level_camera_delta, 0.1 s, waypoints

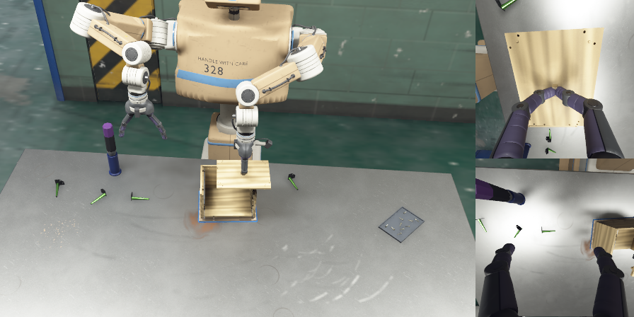R -290 1143 1399, 1 100 -1, 100 -1 -6, 126, tips 0 -74 146, 0 74 147. L 55 1218 1314, -1 100 4, 2 4 -100, 0, tips 0 8 145, 0 -5 145. Base. Camera 1416, 2 66 75, 100 -3 0

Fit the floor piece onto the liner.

R501500498501500501500i500500500 L501501499500499501500t500478488i500532478 B496460502
